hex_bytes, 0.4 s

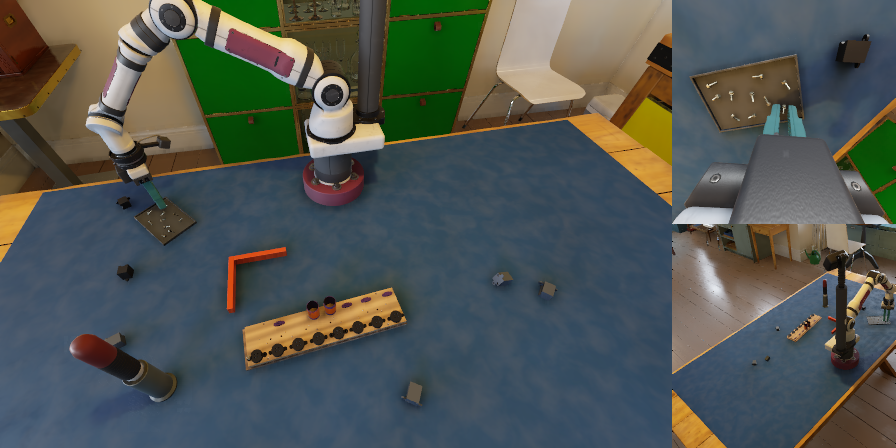R -491 590 582, 0 100 0, -57 0 82, 11. Camera 614, -2 77 64, 100 3 0

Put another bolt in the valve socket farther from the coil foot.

7F37FD85E800800800DCF
